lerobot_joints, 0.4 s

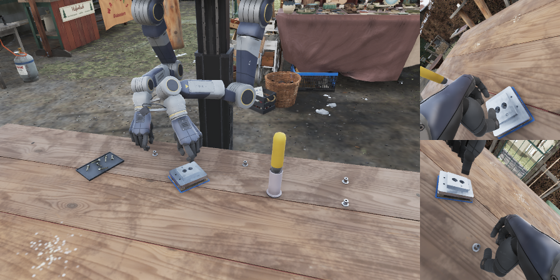R joints 15 -19 -17 113 4 -58 -10, 377 -136 41, 0 6 -100, 99 17 1, 14, tips 17 26 106, 17 68 108, 6 43 74, -10 41 66, -21 39 60. L joints -20 25 -24 82 -28 -103 82, 475 52 86, 0 1 -100, -68 -73 0, 14, tips 17 -27 107, 17 -68 108, 7 -44 74, -10 -40 66, -21 -39 60. Torso joints 619. Base. Camera 1216 359 662, -81 -24 -54, -26 96 -4
{"right_j1.pos": 15.0, "right_j2.pos": -18.6, "right_j3.pos": -17.5, "right_j4.pos": 112.5, "right_j5.pos": 3.8, "right_j6.pos": -58.0, "right_j7.pos": -9.7, "right_grip.pos": 15, "right_thumb_x.pos": 17.3, "right_thumb_y.pos": 26.3, "right_thumb_z.pos": 106.1, "right_index_x.pos": 17.1, "right_index_y.pos": 67.8, "right_index_z.pos": 107.8, "right_middle_x.pos": 6.1, "right_middle_y.pos": 43.5, "right_middle_z.pos": 74.0, "right_ring_x.pos": -9.9, "right_ring_y.pos": 40.5, "right_ring_z.pos": 65.9, "right_little_x.pos": -20.9, "right_little_y.pos": 39.0, "right_little_z.pos": 59.5, "left_j1.pos": -20.1, "left_j2.pos": 24.7, "left_j3.pos": -23.8, "left_j4.pos": 81.9, "left_j5.pos": -28.2, "left_j6.pos": -102.8, "left_j7.pos": 81.8, "left_grip.pos": 15, "left_thumb_x.pos": 17.0, "left_thumb_y.pos": -26.6, "left_thumb_z.pos": 106.5, "left_index_x.pos": 17.1, "left_index_y.pos": -67.9, "left_index_z.pos": 107.9, "left_middle_x.pos": 6.5, "left_middle_y.pos": -43.9, "left_middle_z.pos": 74.1, "left_ring_x.pos": -10.0, "left_ring_y.pos": -40.3, "left_ring_z.pos": 65.8, "left_little_x.pos": -21.2, "left_little_y.pos": -39.2, "left_little_z.pos": 59.8, "t1.pos": 619.4, "forward.pos": 0.0, "left.pos": 0.0, "turn_left.pos": 0.0}

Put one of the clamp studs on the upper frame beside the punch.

{"right_j1.pos": 14.4, "right_j2.pos": -20.5, "right_j3.pos": -17.9, "right_j4.pos": 112.0, "right_j5.pos": 0.0, "right_j6.pos": -55.9, "right_j7.pos": -9.6, "right_grip.pos": 15, "right_thumb_x.pos": 17.2, "right_thumb_y.pos": 26.0, "right_thumb_z.pos": 106.8, "right_index_x.pos": 17.0, "right_index_y.pos": 67.9, "right_index_z.pos": 107.8, "right_middle_x.pos": 6.1, "right_middle_y.pos": 43.6, "right_middle_z.pos": 73.9, "right_ring_x.pos": -9.9, "right_ring_y.pos": 40.5, "right_ring_z.pos": 66.0, "right_little_x.pos": -20.8, "right_little_y.pos": 39.0, "right_little_z.pos": 59.6, "left_j1.pos": -20.1, "left_j2.pos": 24.7, "left_j3.pos": -23.8, "left_j4.pos": 81.9, "left_j5.pos": -28.1, "left_j6.pos": -102.8, "left_j7.pos": 81.8, "left_grip.pos": 15, "left_thumb_x.pos": 17.2, "left_thumb_y.pos": -26.5, "left_thumb_z.pos": 105.9, "left_index_x.pos": 16.7, "left_index_y.pos": -67.9, "left_index_z.pos": 107.9, "left_middle_x.pos": 6.5, "left_middle_y.pos": -43.1, "left_middle_z.pos": 74.0, "left_ring_x.pos": -10.0, "left_ring_y.pos": -40.3, "left_ring_z.pos": 65.6, "left_little_x.pos": -21.1, "left_little_y.pos": -39.2, "left_little_z.pos": 59.9, "t1.pos": 619.5, "forward.pos": 0.0, "left.pos": 0.0, "turn_left.pos": 0.0}
